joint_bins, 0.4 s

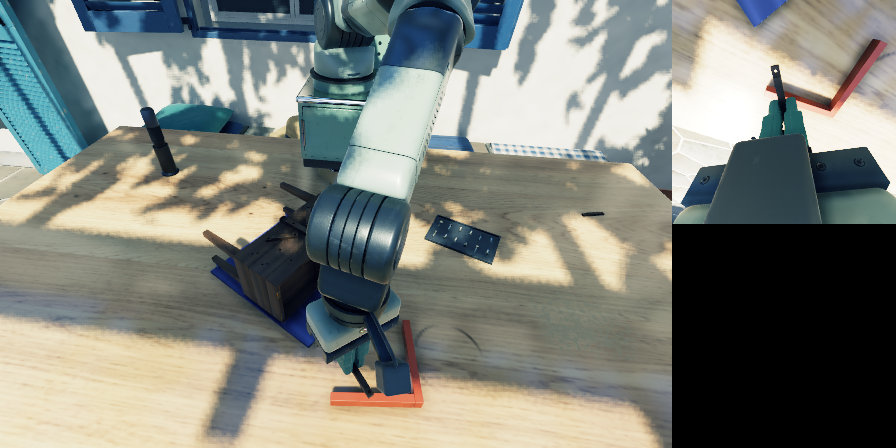R joints -26 72 -39 64 45 58 126, 617 57 93, 1 0 -100, -62 79 0, 7. Camera 816 61 502, -74 -9 -66, -14 99 1

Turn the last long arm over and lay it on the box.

130 110 136 151 117 120 31 16
